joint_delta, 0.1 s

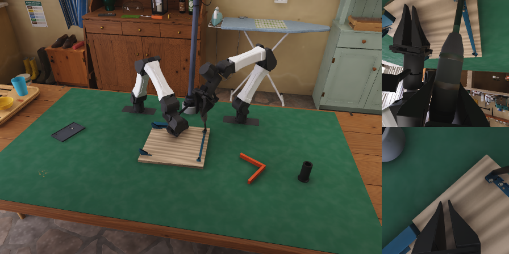R joints 45 29 100 60 61 72, 210 18 30, -44 25 -86, 49 87 0, 12. L joints 52 -31 131 32 105 13, 260 96 152, 64 -41 -65, 54 84 0, 35. Camera 1441 267 916, -80 -15 -58, -18 98 0

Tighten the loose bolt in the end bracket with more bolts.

R500500500500500500501 L500493505497501500490
